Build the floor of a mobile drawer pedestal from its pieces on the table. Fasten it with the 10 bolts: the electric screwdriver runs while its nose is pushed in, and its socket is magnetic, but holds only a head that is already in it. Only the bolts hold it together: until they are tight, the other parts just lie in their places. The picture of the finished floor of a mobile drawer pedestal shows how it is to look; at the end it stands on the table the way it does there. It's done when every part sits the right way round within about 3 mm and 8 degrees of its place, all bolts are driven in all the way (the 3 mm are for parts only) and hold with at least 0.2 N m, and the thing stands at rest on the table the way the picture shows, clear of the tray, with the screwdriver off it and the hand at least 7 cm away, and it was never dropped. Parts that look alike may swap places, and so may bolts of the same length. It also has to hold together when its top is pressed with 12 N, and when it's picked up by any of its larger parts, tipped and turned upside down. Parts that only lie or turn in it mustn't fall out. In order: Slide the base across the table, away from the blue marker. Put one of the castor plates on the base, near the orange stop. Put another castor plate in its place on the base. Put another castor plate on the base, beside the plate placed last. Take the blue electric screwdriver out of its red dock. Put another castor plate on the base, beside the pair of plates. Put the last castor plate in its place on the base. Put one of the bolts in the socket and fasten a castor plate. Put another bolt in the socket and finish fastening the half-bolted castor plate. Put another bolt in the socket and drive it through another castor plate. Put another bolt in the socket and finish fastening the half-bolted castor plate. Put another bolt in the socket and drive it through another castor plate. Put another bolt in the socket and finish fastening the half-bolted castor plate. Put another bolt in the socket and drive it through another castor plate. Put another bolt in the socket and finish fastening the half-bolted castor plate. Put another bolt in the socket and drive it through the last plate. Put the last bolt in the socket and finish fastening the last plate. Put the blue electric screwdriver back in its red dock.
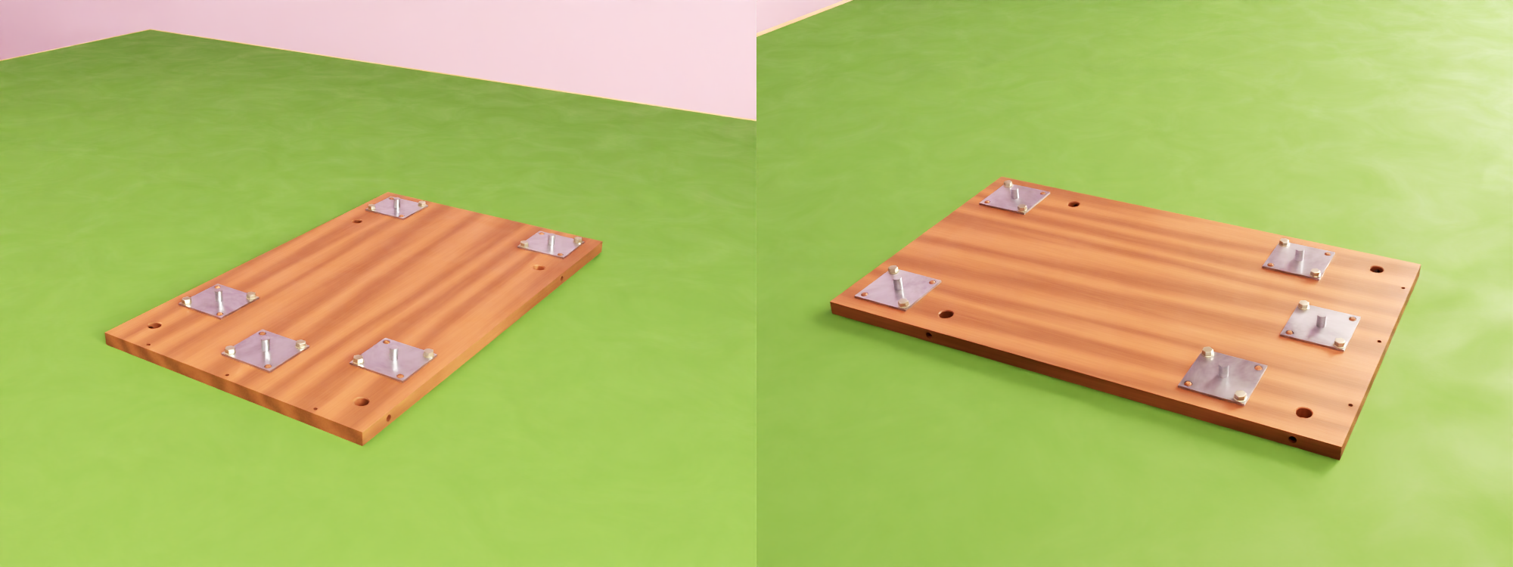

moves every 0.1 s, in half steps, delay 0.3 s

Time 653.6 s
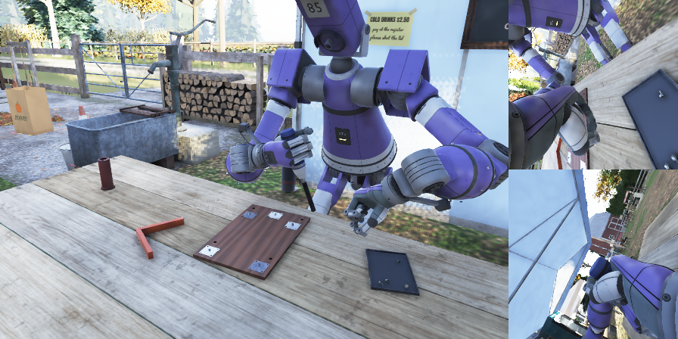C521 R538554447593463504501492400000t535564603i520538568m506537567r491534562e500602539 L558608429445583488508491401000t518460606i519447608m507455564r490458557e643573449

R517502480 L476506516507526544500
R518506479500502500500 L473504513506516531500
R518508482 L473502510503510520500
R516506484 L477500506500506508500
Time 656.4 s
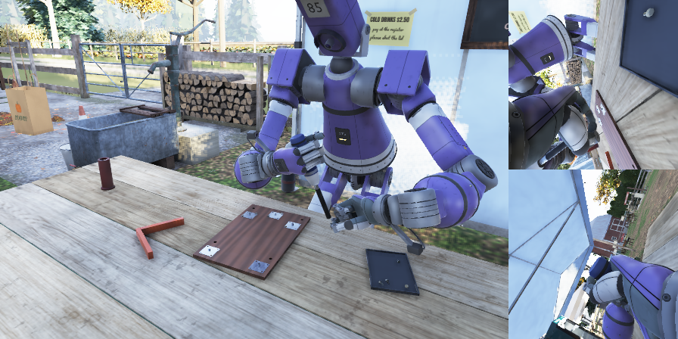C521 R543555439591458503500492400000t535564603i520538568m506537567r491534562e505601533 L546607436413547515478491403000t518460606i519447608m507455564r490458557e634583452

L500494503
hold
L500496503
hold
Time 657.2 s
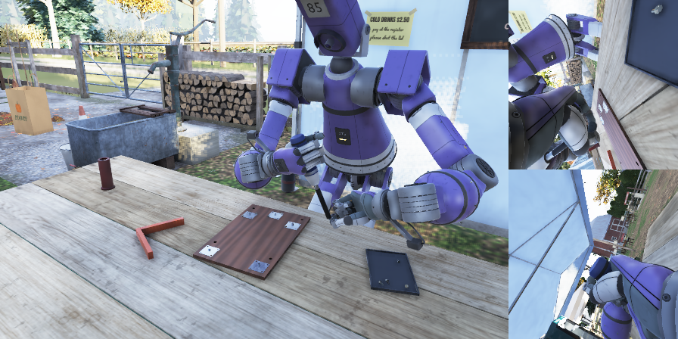C521 R543555439591458503500492400000t535564603i520538568m506537567r491534562e505601533 L545604436413547515478491403000t518460606i519447608m507455564r490458557e634583452

hold
Rm499507491 L500496503
L500496503
Rr500510491 L500500500
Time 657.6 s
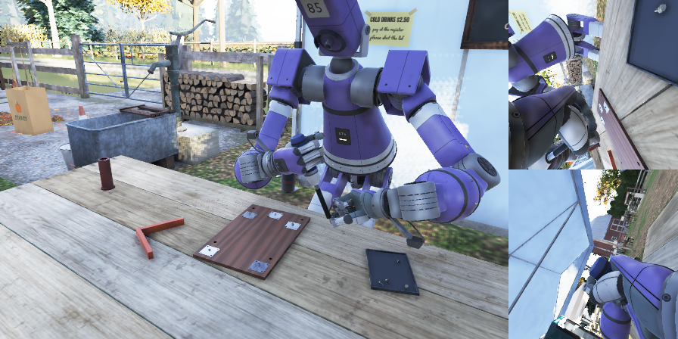C521 R543555439591458503500492400000t535564603i520538568m506537567r491534562e505602533 L545603436413547515478491403000t518460606i519447608m507455564r490458557e635582451

hold
Rm500507491
Rr499510492
hold
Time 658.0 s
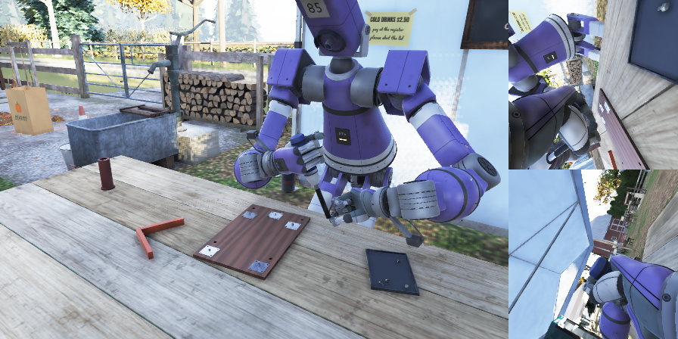C521 R543555439591459503500492400000t535564603i520538568m505537567r491534562e505601533 L545603436413546515478491403000t519460606i519447608m507455564r490458557e635582451

hold
R500498500
Lt500496497
L499500499t500494497i501505497r500499499
L494500497m500500499
L494498497
L494494497i501506496
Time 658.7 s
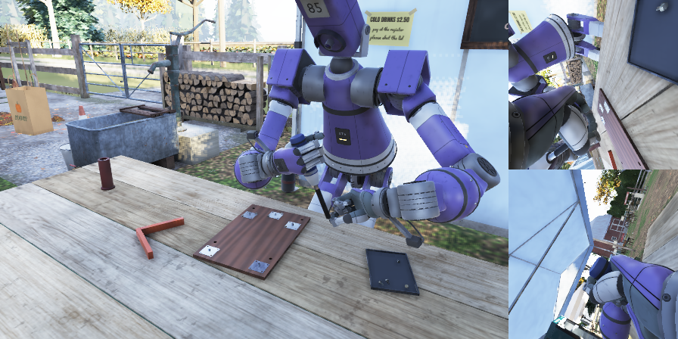C521 R543555439591458503500492400000t535564603i520538568m505537567r491534561e505602533 L545603436413547515478491403000t519460606i519447608m507455564r490458557e635582451

Rm501507491 L496494499
L494492500
L493492501
L492490500
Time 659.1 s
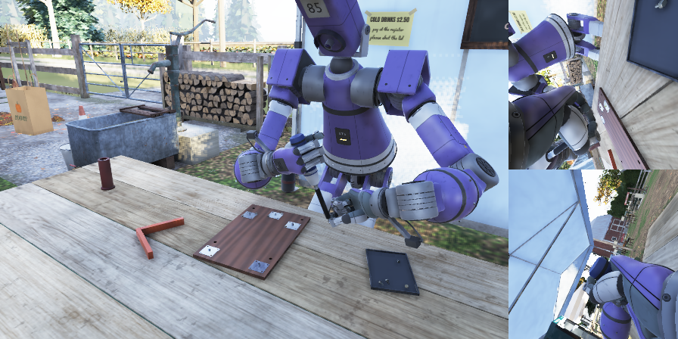C521 R543555439591459503500491400000t535564603i520538568m505537567r491534561e505601532 L544603436413547515478491403000t519459606i520447608m507455563r490457556e633582451

L492488500
Ri501507490m500507491 L493488499
L494490500
L494490500
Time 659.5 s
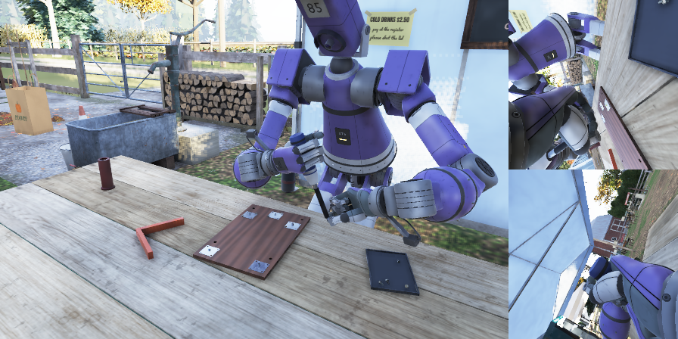C521 R543554439591460503500491400000t535564603i520538568m506537567r491534561e504601532 L543602436413547515478492403000t519459606i520447608m507455563r490457556e633582451

Rr499511493
hold
Rm499507491 Lt499494496
hold
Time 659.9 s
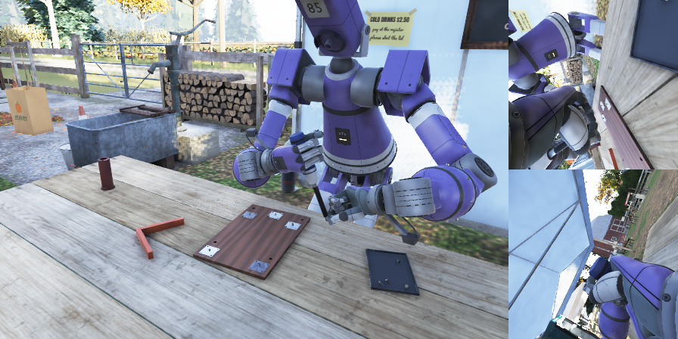C521 R542554439592460503500491400000t535564603i520538568m506537567r491534561e504601532 L543601436413547515478492403000t519460607i520447608m507455563r490457556e632582450

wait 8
Rm500507492 L500496500t499495497i500505497
L504500501t499496497
Rr498510492 L508506500i500504498
L511508500m500500501r500501501
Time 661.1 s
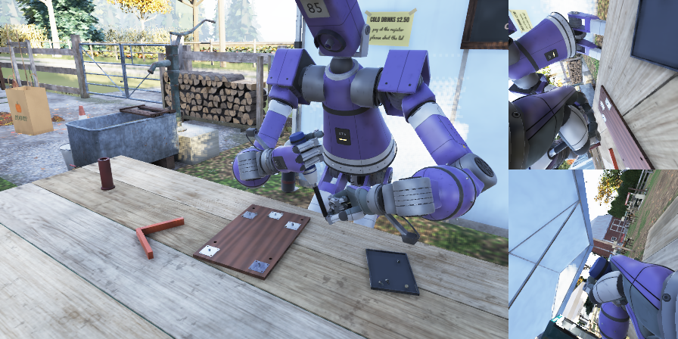C521 R542554439592461503500491400000t535564603i520538568m505537567r491534562e504601532 L542601436413547515478492403000t519460607i520447608m507455563r490457556e632582450

L511508500t499497498i499503499m500500502
L511510500m500500503r500501502
L510514499
L507516499r500500502
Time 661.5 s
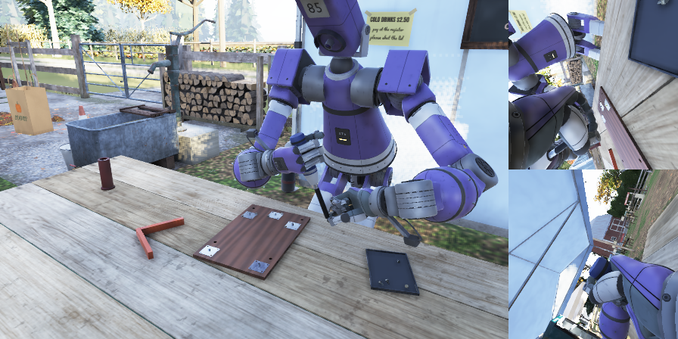C521 R543555439592460503500491400000t535564603i520538568m505537567r490534562e504601532 L544602436413546515478491403000t519460606i520447608m507455563r490457556e633582451

Rr500510492 L507514499m500501502
L511510500
L516508499r500501501
L520504497
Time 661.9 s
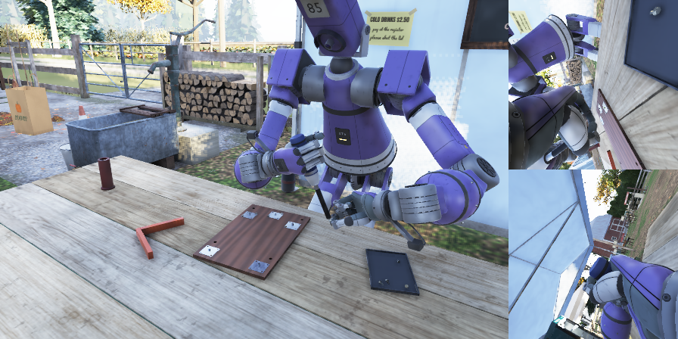C521 R543555439591458503500492400000t535564603i520538568m505537567r490534562e505602533 L546605435413546515478491403000t518460606i519447608m507455566r490458558e635583452

Rm501507491 L517500497
L510498499i501503498
hold
Rm500507491 Lm500500501
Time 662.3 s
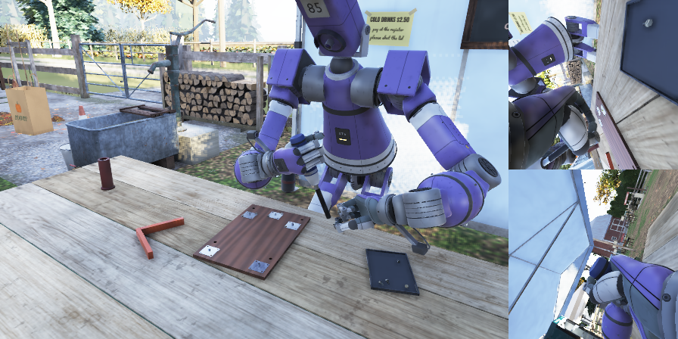C521 R543555439591458503500492400000t535564603i520538568m505537567r491534562e505602533 L549607435413546515478491403000t518460606i519447608m507456567r490459560e636583453

Lt500498499
hold
hold
Rr499510492 Lt500498499i500501500r500500501
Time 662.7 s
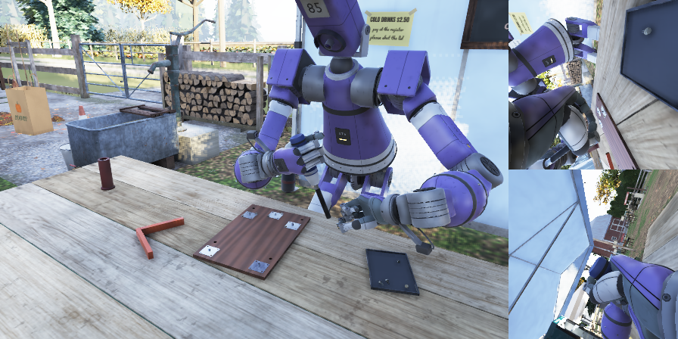C521 R543555439591458503500492400000t535564603i520538568m506537567r491534562e505602533 L550606435413546515478491403000t518460606i519447608m507456567r490459560e637582453

hold
hold
hold
hold
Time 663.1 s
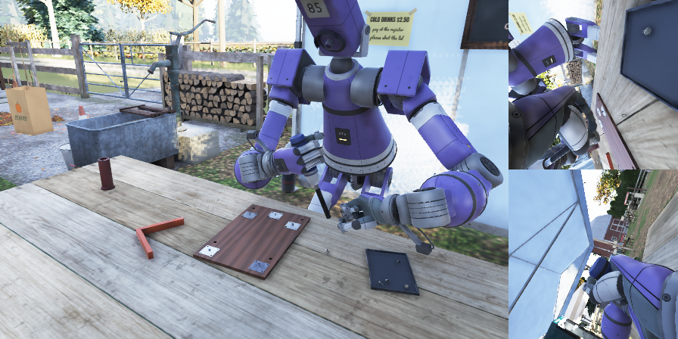C521 R543555439591458503500492400000t535564603i520538568m506537567r491534562e505602533 L550606435413547515478491403000t518459606i520448607m507456568r490459560e637582453

hold
Rm499507491
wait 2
L497500500t500496498i500504498m500500499r500500499
L494500500t501494497i501505497m500499498r500499498
Rm500507491 L490502501m500500497r500499497
L483504503499502501500t501494497m500500497
L482504504m500500497r500499497
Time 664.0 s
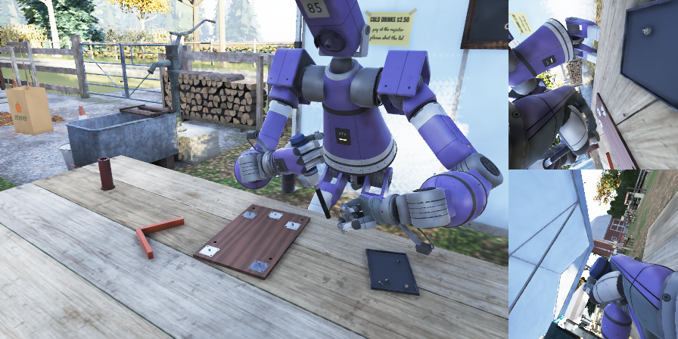C521 R543555439591458503500492400000t535564603i520538568m505537567r491534562e505602533 L550606435413547515478491403000t518459606i519448608m507456568r490459561e637582453

L486502503i500505497m500499498
L493500501
Lm500499499
hold
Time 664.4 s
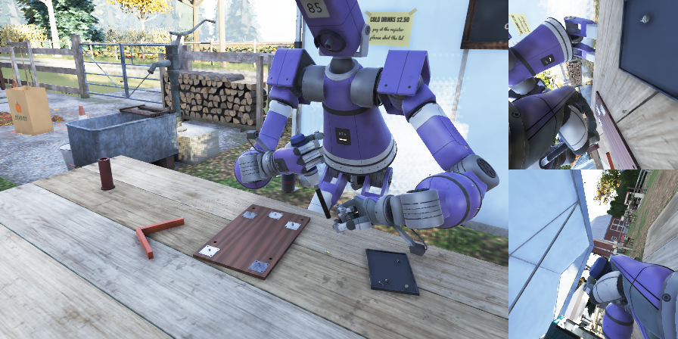C521 R543555439591458503500492400000t535564603i520538568m505537567r491534562e505602533 L547607435413546516477491403000t518459606i520449607m507456564r490458557e635583452

hold
hold
hold
Rm501507491
hold
hold
hold
Rm500507491
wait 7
Rm499507491
hold
hold
hold
L499498501
Rm500507491 L497494503
L497492503
L499492501
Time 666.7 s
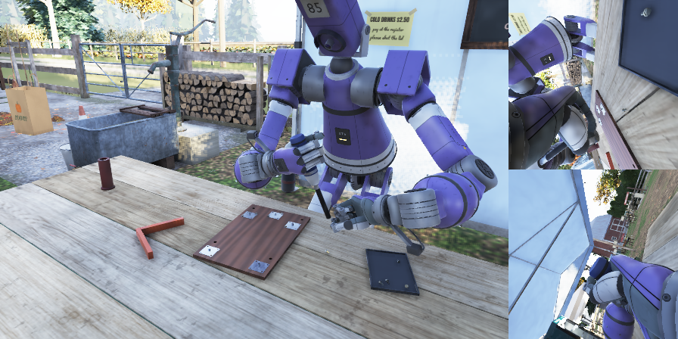C521 R543555439591458503500492400000t535564603i520538568m505537567r491534562e505602533 L546607436413546516478491403000t518459606i519449607m507455563r490457556e634583452

L499494501
hold
L499498501
L500496503
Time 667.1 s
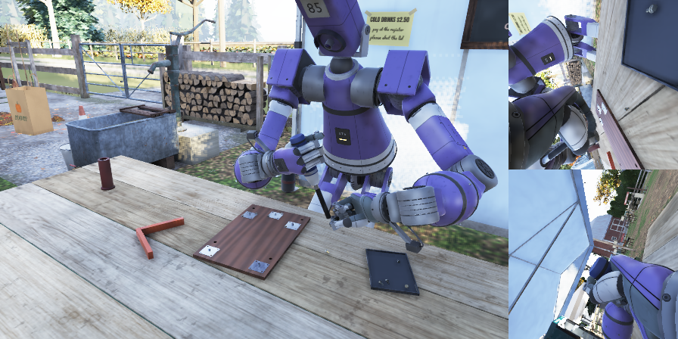C521 R543555439591458503500492400000t535564603i520538568m505537567r491534562e505602533 L545606436413546516478491403000t518459606i519449607m507455563r490457556e634583452

L499496504
hold
L500498503
Rm501507491 L500496503
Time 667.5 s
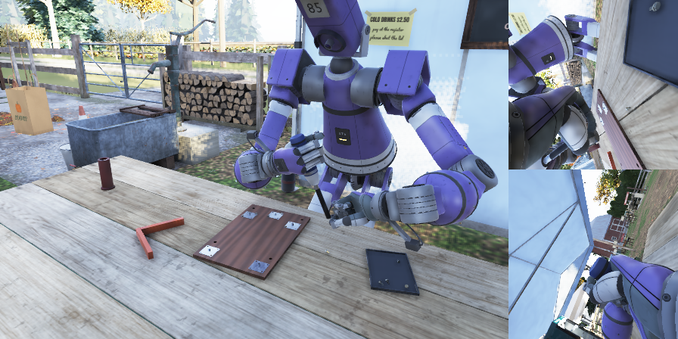C521 R543555439591458503500492400000t535564603i520538568m505537567r491534562e505602533 L545605436413546516478491403000t518459606i519449607m507455563r490457556e634583452

hold
L499498501
L499496501
Rm500507491 L499496504
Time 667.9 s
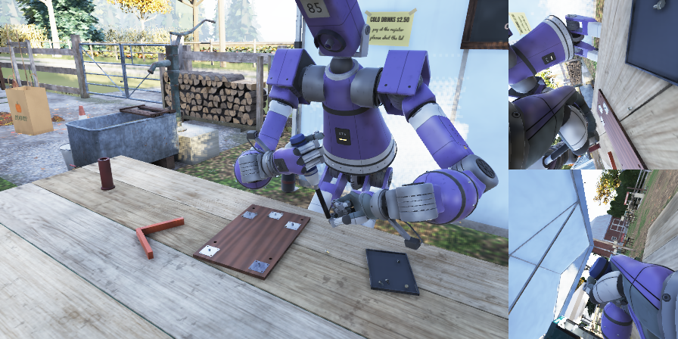C521 R543555439591458503500492400000t535564603i520538568m506537567r491534562e505602533 L545604437413546516478491403000t518459606i519449607m507455563r490457556e634583452

hold
L500498503
L500496503
L500496503
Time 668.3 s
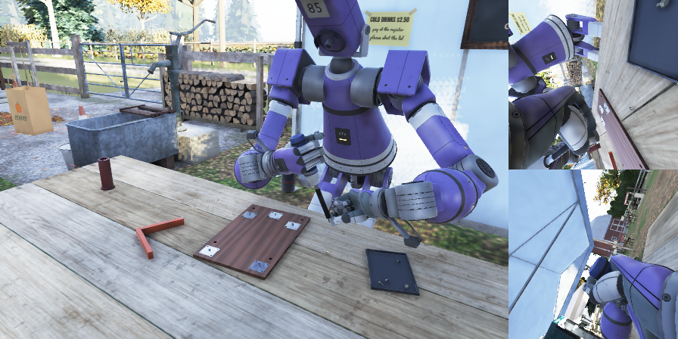C521 R543555439591458503500492400000t535564603i520538568m506537567r491534562e505602533 L545604438413546516478491403000t518459606i519449607m507455563r490457556e634583452

L500496503
L500500500
Rm499507491
hold
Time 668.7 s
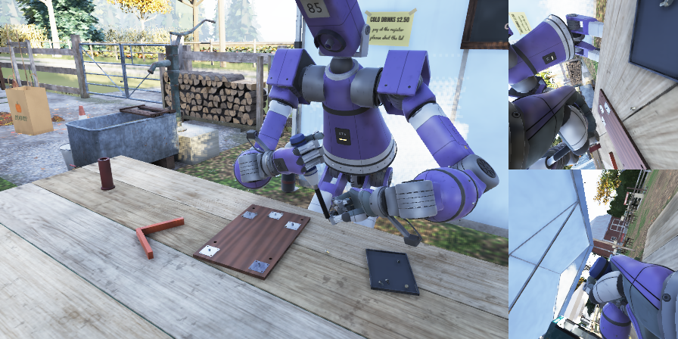C521 R543555439591459503500492400000t535564603i520538568m506537567r491534562e505601533 L545603438413546516478491403000t518459606i519449607m507455563r490457556e635583452

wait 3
Rm500507491
hold
L496500499
L493500496
L493498496
L493496499
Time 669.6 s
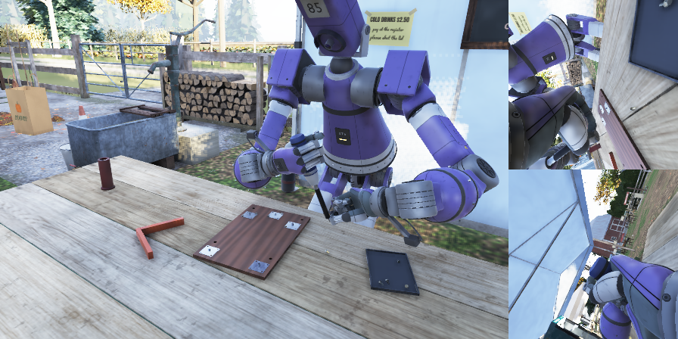C521 R543555439591459503500492400000t535564603i520538568m505537567r491534562e505601533 L545603438413546516478491403000t518459606i519449607m507455563r490457556e635583452

L494494500
L494492500
L492492500
Rr498511493 L490490501
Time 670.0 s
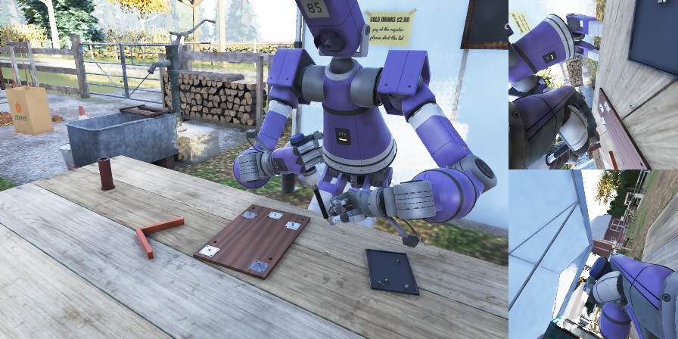C521 R543555439591460503500492400000t535564603i520538568m505537567r491533561e504601533 L544603437413546516478491403000t518459606i519449607m507455563r490457556e633583452

L490490501i501505498
R503502500m501507491 L493490501
L493492501t498496498i500503499
Rr499511493 L493492501m500501502r500501502
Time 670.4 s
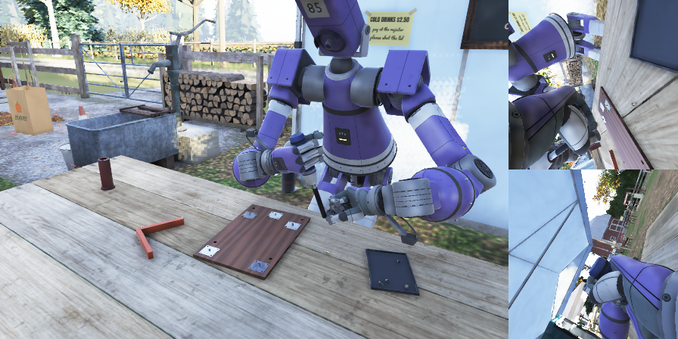C521 R542554439592460503500492400000t535564603i520538568m505537567r490533561e504601533 L543602437413546516478491403000t520459606i519449607m507455563r490457556e633583451

Rm500507491 L493492501m500501503
Lr500501503
Ri500506489 Lm500500502
hold
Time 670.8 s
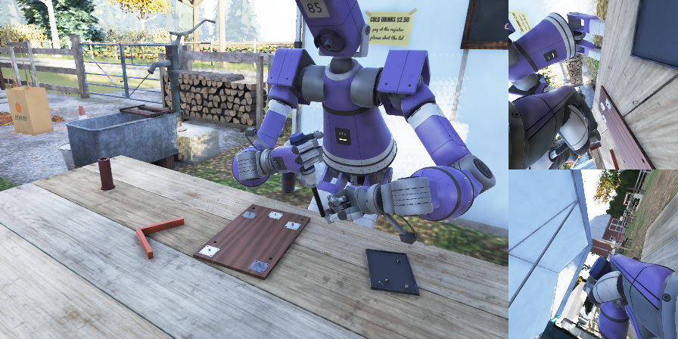C521 R542554439592461503500492400000t535564603i520538568m506537567r490533561e503601533 L542601437413546516478491403000t520459606i519449607m507455563r490458557e632583451

Lm500500501
hold
hold
hold
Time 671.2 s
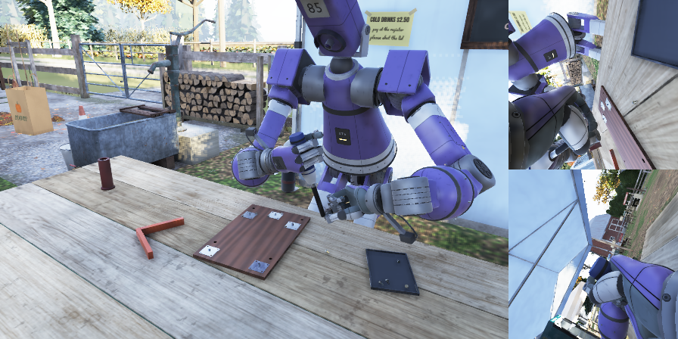C521 R542554439592461503500492400000t535564603i520538568m506537567r490533561e503601533 L542601437413546516478491403000t519459606i519449607m507456566r490458559e632583451

Rm499507491
Ri501507489r499511494
Lt499496498
hold
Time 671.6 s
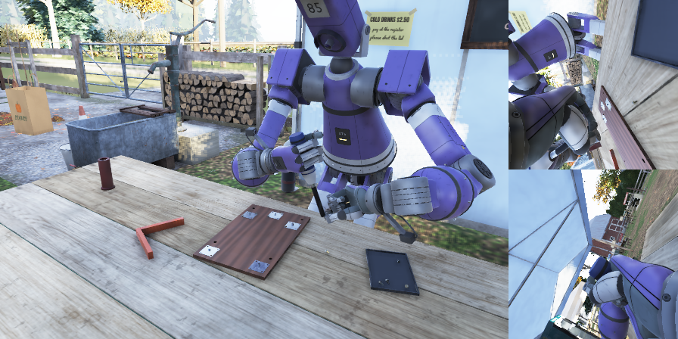C521 R542554439592461503500492400000t535564603i520538568m506537567r490533561e503601533 L542601437413546516478491403000t519459606i519449607m507456566r490458559e632583451

L499496501
L503500503
L508504503m500500499r500500499
L510508501i500502499
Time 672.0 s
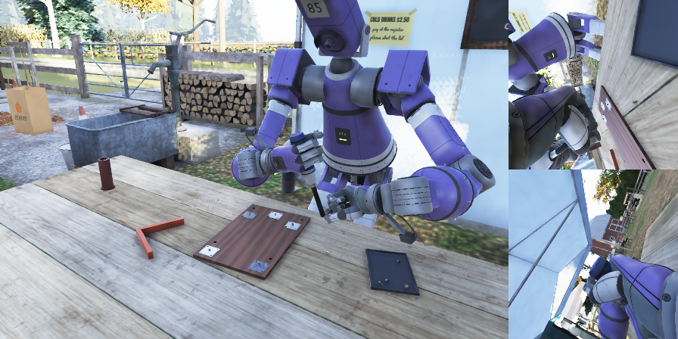C521 R542554439592461503500492400000t535564603i520538568m505537567r491534562e503601533 L542601437413546516478491403000t519459606i519449607m507456566r490458559e632583451

L510510501t498497498
L510512501
Rm500507491 L508514500t499497499m500500501r500500501
L508514497
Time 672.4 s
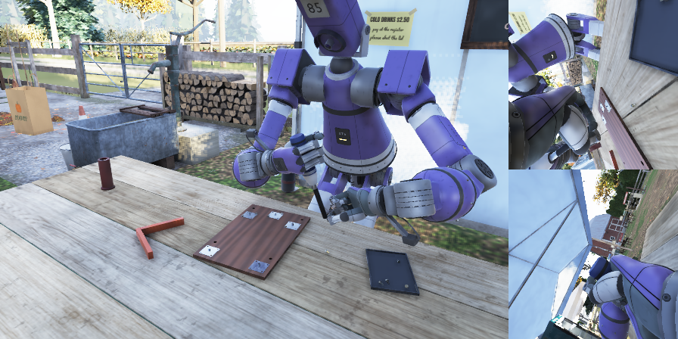C521 R543555439592460503500493400000t535564603i520538568m505537567r491534562e504601533 L544603437413546516478491403000t519459606i519449607m507456565r490458558e633583452

L510514499i500501500m500500502
Rr499510492 L511512500i500502499r500500501
L513508499
L518502496
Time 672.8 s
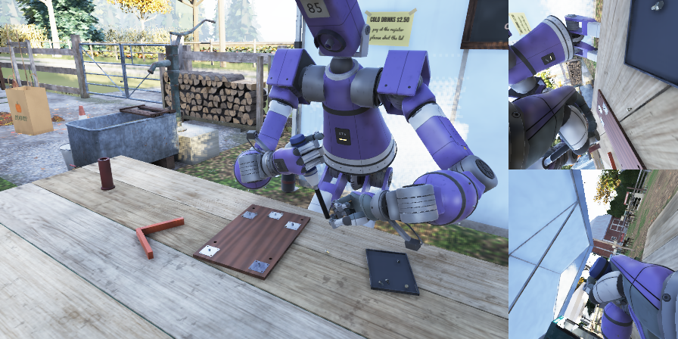C521 R543555439591459503500492400000t535564603i520538568m505537567r490534562e505601533 L546605437413546516478491403000t518459606i519449607m507456566r490458559e634584452

L518500496
L511500500
hold
Rm501507492
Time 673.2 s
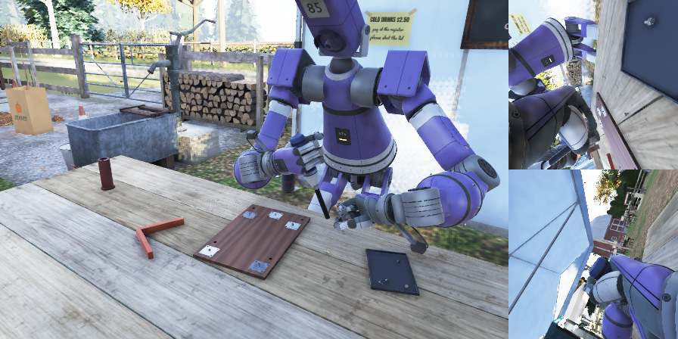C521 R543555439591458503500492400000t535564603i520538568m505537567r490534562e505602533 L549607436413546516478491403000t518458607i519449608m507456567r490458560e636584453

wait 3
Rm500507491
hold
Rr500511492
hold
Lm499500501
Ri502507489
hold
hold
Rm499507491
hold
Ri501507490r499510492
hold
hold
Ri500507489
hold
Rr499510493
Rm500507491
hold
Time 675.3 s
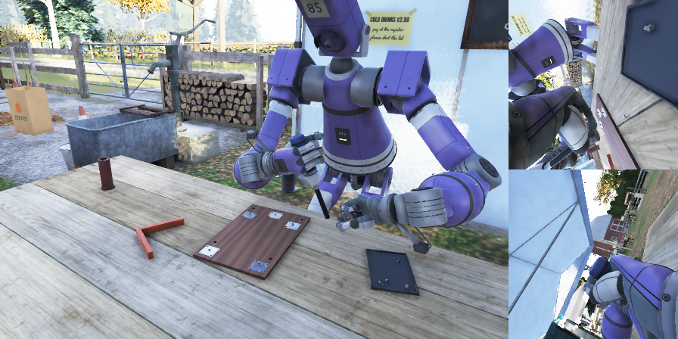C521 R543555439591458503500492400000t535564603i520538568m505537567r491534562e505602533 L550607437413546516478491403000t518458607i519449608m506456568r490458560e637583454

hold
Rr499510492
hold
hold
hold
Ri501507489
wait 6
Rm501507491
hold
hold
hold
hold
Ri502507490
Rm500507490
hold
hold
Rm499507491
Ri501507489
hold
hold
hold
Ri500507490
hold
hold
Rm500507491
hold
hold
hold
hold
hold
Ri501507489
hold
hold
hold
hold
Rr499511493
hold
hold
hold
Rm501507491
Ri502507489
hold
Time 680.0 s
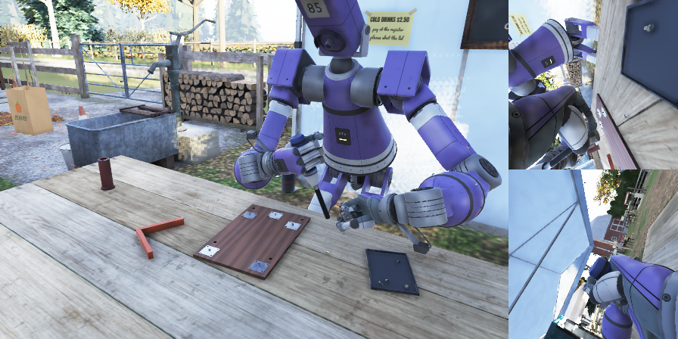C521 R543555439591458503500492400000t535564603i520538568m506537567r491534562e505602533 L550607437413546516478491403000t518458607i519449608m506456568r490458560e637583453

hold
hold
Rm500507491
Ri501507490
hold
Rm499507491r499510492
hold
Ri500507489
hold
hold
hold
hold
hold
Rm500507492
hold
hold
hold
Ri501507489
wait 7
Rm501507491
Ri502507489
hold
Rm500507491
hold
hold
hold
Ri501507489
hold
hold
Ri500507489
Rm499507491
hold
hold
hold
hold
Rm500507491
hold
hold
hold
hold
Ri501507489
hold
hold
hold
hold
hold
R499498501500500503500m501507491 Lt499499499i500500499m500500501r500501502
R494498506501502504500 L501500499t499500499i500499500m500501503r500501504
R483496514501506507500 L504498499t499506500i499493500m500500505r500501505
R470496524503510511500i502507489 L508498497t500509500i499491500m500500505r500501504
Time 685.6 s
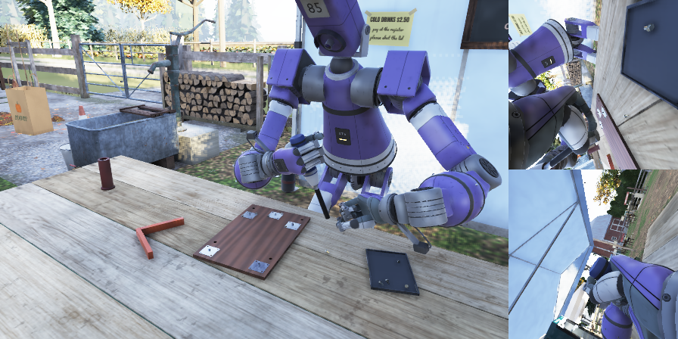C521 R543555439591458503500492400000t535564603i520538568m505537567r491534562e505602533 L550607437413546516478491403000t518458607i519449608m506456568r490458560e637583453

R453494538506514517500 L510498499499502493500i499492500m500500502
R439492547507518521500 L510498499494504486500m500500502
R431490552507522524500m500507490 L504496499490508473500r500500501
R427490557507522524500 L497496500486512460500
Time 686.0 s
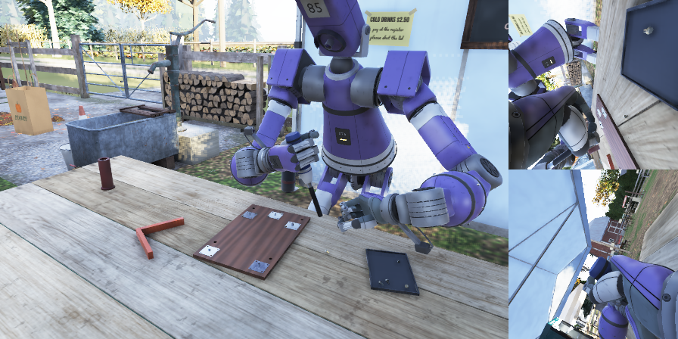C521 R540555441592461500497493400000t535564603i520538568m506537567r491534562e501601536 L550606436413546516478491403000t517461606i519445607m506457572r490459564e638583454

R429492557507522524500i501507489m499507490 L489496500483516449500
R432494554507522524500e435458582 L483498503480518441500e429458455
R444494545507518521500 L479502501477518438500e421444452
R458494534506512517500m500507491 L479510501477518438500e416436456
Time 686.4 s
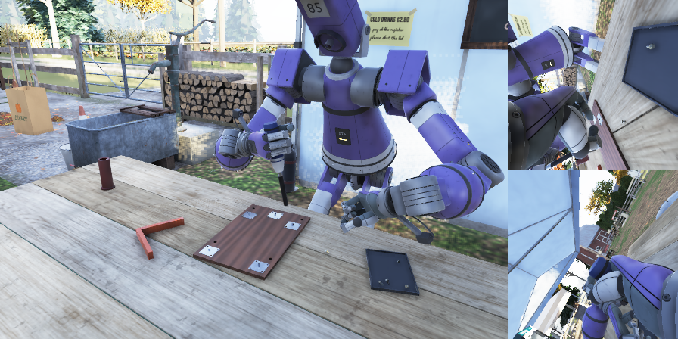C521 R526554452596478483482497402000t535564603i521538568m506537567r491534562e487598551 L552607436423562517471489405004t518467606i518439607m506457574r490460566e635580450

R473496521503508511500i500507490 L479516501477518438500e407436466
R486498511501504507500 L479522501477516441500e402440476
R493498504 L480522503482514451500e411452487
L486522503484512462500e426468497
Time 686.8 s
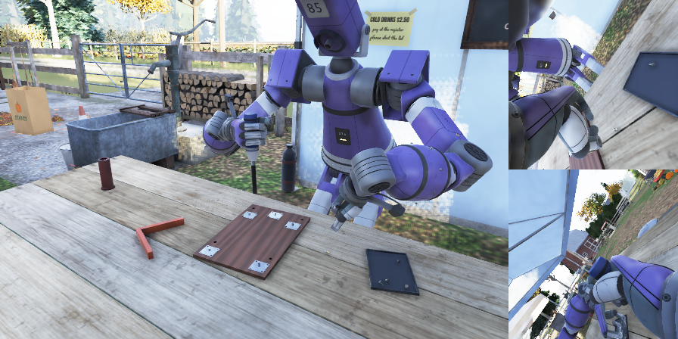C521 R514553461595493470469498405000t535564603i520538568m505537567r491534562e476590566 L549608436458590513454492412004t518467606i518439608m506457574r490460566e619569440

R500498500 L493514501490508476500
L496506501496504487500e473486501
hold
L500500500499500499500
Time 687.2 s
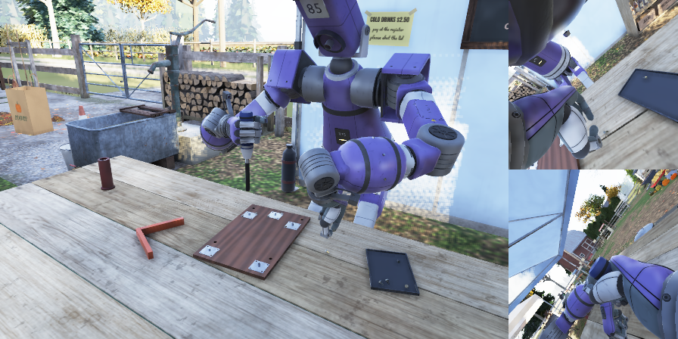C521 R512553462595495468468498405000t535564603i520538568m505537567r491534562e474589568 L547613436494600502443499418004t518467606i518439608m506457574r490460566e601559437

hold
R500500500501502501500
hold
Ri501507489
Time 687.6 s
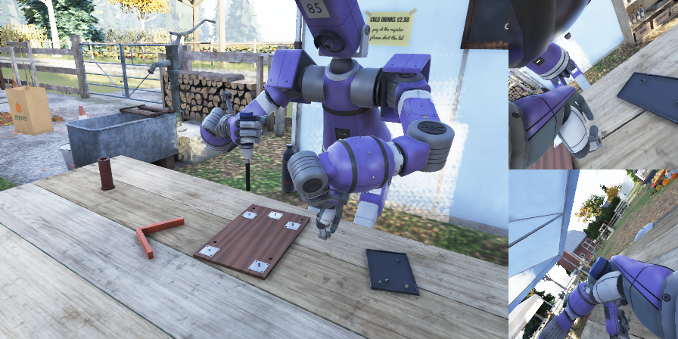C521 R512553462595495468468498405000t535564603i520538568m505537567r491534562e474589568 L547614436500600500442500419004t518467606i518439608m506457574r490460566e597557437

R500498500
hold
hold
hold
hold
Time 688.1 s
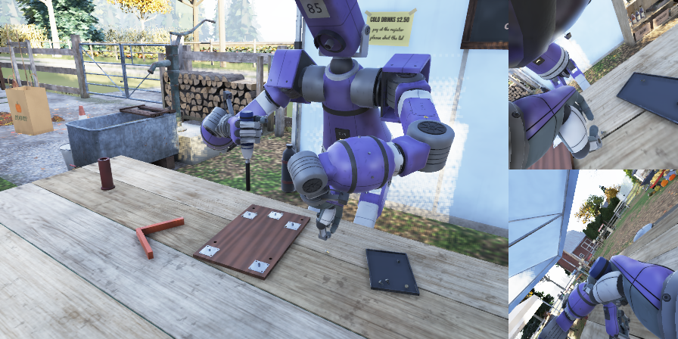C521 R512553462594496467467498406000t535564603i520538568m505537567r491534562e474589569 L547614436500600500442500419004t518467606i518439608m506457574r490460566e597558437

hold
hold
hold
Rr500511493
hold
Ri502507490
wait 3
Rr499510492
Ri501507489
hold
hold
Ri500507489
Rr499510492
Rm500507492
hold
hold
Rr499510492
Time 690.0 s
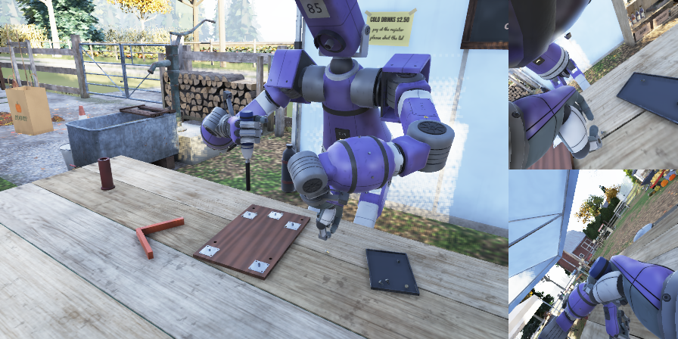C521 R512553462594496467467498406000t535564603i520538568m506537567r491534562e474589569 L547614436500600500442500419004t518467606i518439608m506457574r490460566e597558438

hold
hold
hold
Rm500507491
hold
hold
hold
hold
Ri501507489
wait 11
Rm499507491
hold
hold
hold
L499502501
L500506503e497494500
Rm500507490 L500518503501502499500
L500532503506504497500e486496503
Ri502507489 L500542503506504497500e480498503
L500542503506504497500
Rm500507491 L500536503
